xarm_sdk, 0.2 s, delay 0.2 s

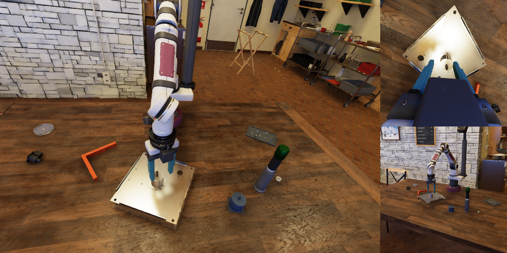R 421 -46 869, -1 -1 -100, 35 -94 1, 49. Camera 755 -66 1329, -75 20 -62, 17 98 11
arm.set_servo_cartesian([421.3, -45.8, 869.4, 179.7, 0.6, 20.6])
arm.set_gripper_position(523)

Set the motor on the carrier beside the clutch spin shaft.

arm.set_servo_cartesian([458.7, 23.3, 869.9, 179.8, -1.3, 26.7])
arm.set_gripper_position(763)
